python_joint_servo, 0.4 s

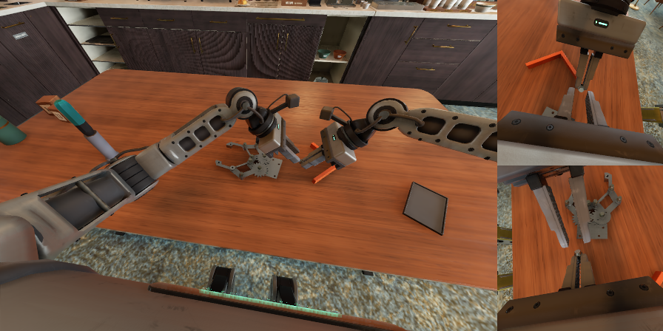R joints 80 51 -94 102 -75 55 -47, 439 -115 864, 0 55 -84, 100 0 -1, 5. L joints 48 16 -51 94 -107 74 -34, 441 -75 891, 0 -71 -71, -100 0 0, 22. Torso joints 375. Base. Head 8 52. Camera 114 10 1241, 61 8 -79, 14 -99 0
right.servo_j([1.396, 0.887, -1.640, 1.781, -1.302, 0.962, -0.822])
right.gripper.move(0.005)
left.servo_j([0.836, 0.274, -0.885, 1.640, -1.872, 1.294, -0.585])
left.gripper.move(0.022)
torso.move(0.375)
base.move(0.000, 0.000, 0.000)
head.move(0.138, 0.908)

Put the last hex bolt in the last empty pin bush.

right.gripper.move(0.000)
left.servo_j([0.831, 0.243, -0.909, 1.605, -1.888, 1.280, -0.592])
left.gripper.move(0.029)
head.move(0.138, 0.907)
